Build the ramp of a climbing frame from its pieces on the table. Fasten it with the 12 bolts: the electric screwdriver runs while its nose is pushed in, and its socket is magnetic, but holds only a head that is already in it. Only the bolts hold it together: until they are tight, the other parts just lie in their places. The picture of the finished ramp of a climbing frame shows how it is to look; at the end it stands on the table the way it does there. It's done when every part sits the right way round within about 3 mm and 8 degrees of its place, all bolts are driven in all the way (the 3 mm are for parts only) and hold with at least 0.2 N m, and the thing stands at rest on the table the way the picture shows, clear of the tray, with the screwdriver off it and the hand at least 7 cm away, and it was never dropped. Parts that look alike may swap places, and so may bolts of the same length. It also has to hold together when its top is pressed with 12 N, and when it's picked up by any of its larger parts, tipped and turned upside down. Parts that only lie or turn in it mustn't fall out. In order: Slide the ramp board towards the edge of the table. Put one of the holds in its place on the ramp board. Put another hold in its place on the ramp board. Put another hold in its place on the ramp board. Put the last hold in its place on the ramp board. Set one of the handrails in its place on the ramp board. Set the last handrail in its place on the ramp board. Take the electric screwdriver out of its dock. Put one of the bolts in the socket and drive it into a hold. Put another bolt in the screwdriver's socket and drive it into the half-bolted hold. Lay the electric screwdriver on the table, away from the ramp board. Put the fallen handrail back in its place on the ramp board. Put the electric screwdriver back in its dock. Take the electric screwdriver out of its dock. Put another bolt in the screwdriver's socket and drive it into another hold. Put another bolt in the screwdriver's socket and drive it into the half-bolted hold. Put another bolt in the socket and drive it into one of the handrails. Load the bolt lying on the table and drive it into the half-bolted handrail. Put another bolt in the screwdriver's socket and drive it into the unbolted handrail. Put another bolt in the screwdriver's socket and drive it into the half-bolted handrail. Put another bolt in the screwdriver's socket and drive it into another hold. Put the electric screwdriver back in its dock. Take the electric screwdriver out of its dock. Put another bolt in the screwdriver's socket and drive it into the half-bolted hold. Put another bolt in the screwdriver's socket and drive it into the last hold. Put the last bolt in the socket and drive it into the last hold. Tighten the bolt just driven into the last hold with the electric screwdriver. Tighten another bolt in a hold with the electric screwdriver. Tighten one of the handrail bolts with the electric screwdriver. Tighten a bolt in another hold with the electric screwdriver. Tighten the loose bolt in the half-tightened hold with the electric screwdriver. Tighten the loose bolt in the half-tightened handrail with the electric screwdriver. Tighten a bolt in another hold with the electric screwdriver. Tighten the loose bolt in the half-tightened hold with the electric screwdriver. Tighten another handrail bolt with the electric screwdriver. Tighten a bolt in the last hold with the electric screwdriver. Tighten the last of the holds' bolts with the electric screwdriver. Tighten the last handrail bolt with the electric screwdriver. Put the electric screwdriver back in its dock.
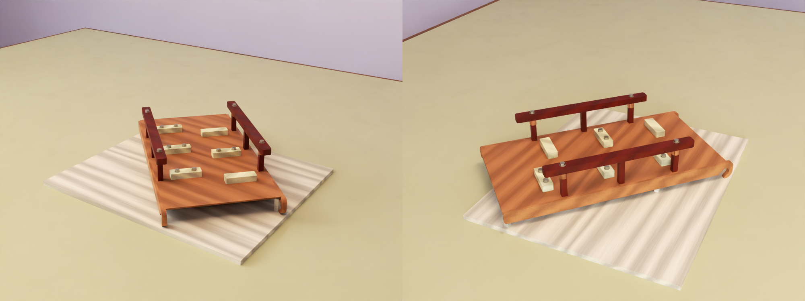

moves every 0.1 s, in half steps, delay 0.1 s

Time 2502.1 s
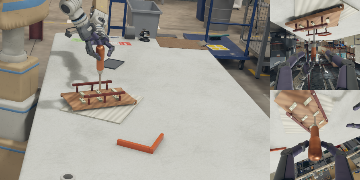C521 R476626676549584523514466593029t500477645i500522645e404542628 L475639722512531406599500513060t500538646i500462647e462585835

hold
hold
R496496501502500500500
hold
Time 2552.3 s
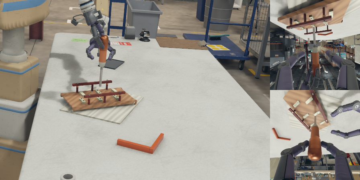C521 R478620691544590494514500599029t500477645i500522645e420530657 L476640710513531406599500514059t500538646i500463646e463587823

hold
hold
hold
hold
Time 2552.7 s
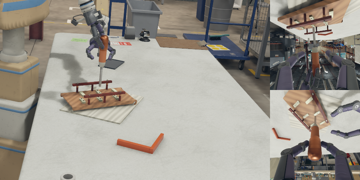C521 R478620691544590494514500599029t500477645i500522645e420530657 L476640710513531406599500514059t500538646i500463646e463587823

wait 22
R498492500 L498496502
R498484500 L500494508
R498466502 L503488524
R500452510 L506482544
R508450533i500469486 L512476563500502500500e501470549
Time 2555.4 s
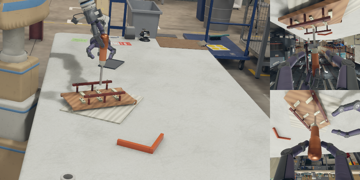C521 R478617691544590494514500599029t500477645i500522645e419529657 L477639712513531406599500514059t500538646i500463646e463587826

R519462555 L516474574
R525480567e517498566 L515474579500504500500
R524494563 L511476579
R514504544502500498500 L509476568
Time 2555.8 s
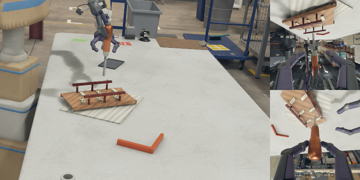C521 R482610701544590494514500599029t500477645i500522645e421526666 L480634726512531406599500513059t500539646i500462646e463580838

R506510521 L505480550500502500500
R501510504 L503486528
R500510498 L500492512
hold
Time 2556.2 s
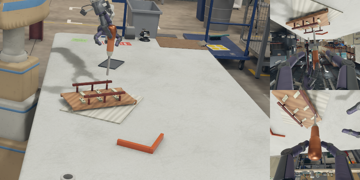C521 R485612707544589494514499599029t500477645i500522645e423528672 L482631737511531406599500512059t500539646i500462646e460576848

R496500499 L498496500
hold
hold
hold
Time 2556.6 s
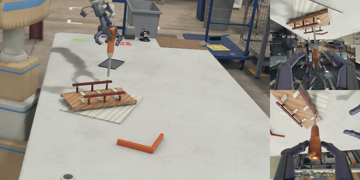C521 R485613707545589495514499599029t500477645i500522645e423529672 L482631738511531406599500511059t500539646i500462646e460576848

hold
hold
hold
hold
